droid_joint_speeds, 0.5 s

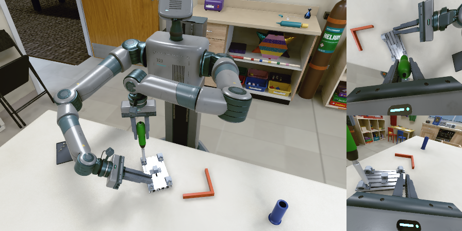R joints 78 21 -95 72 -33 60 -89, 607 83 70, -37 81 -46, 91 42 0, 8. L joints 101 19 -86 110 -78 93 -63, 508 13 207, 0 0 -100, 43 -90 0, 36. Torso joints 604. Base. Camera 1135 379 889, -73 -27 -63, -35 94 1

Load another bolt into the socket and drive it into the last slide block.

[-0.02, -0.01, 0.01, -0.03, -0.01, 0.01, -0.02, 0.93, 0.00, 0.00, 0.00, 0.00, 0.00, 0.00, 0.00, 0.79, 0.000, 0.000, 0.000, 0.000]
